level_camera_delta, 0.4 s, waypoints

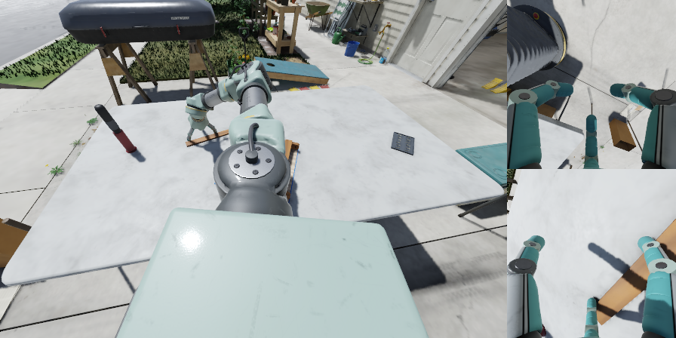R -282 551 732, -26 82 52, 37 58 -73, 142, tips 0 -82 147, 70 41 147, -71 41 146. L -444 317 -369, 0 100 0, -34 0 -94, 60, tips 0 38 139, 33 -19 140, -32 -19 139. Base. Head -85 50. Camera 1349, 0 77 64, 100 0 0

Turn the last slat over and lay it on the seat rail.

R502501495499500500500t500500500i500502499m500500500 L500500499500500500499t500500500i500500500m500500500 B500500500
